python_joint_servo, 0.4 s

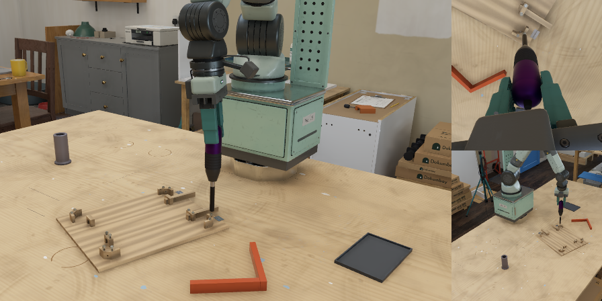R joints -21 26 -8 123 17 33 67, 371 89 212, -4 9 -99, -93 -38 0, 34. Camera 1094 614 485, -78 -53 -33, -57 82 2
arm.servo_j([-0.365, 0.456, -0.134, 2.149, 0.299, 0.577, 1.177])
arm.gripper.move(0.034)

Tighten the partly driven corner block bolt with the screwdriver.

arm.servo_j([-0.361, 0.465, -0.130, 2.152, 0.304, 0.564, 1.171])
arm.gripper.move(0.000)
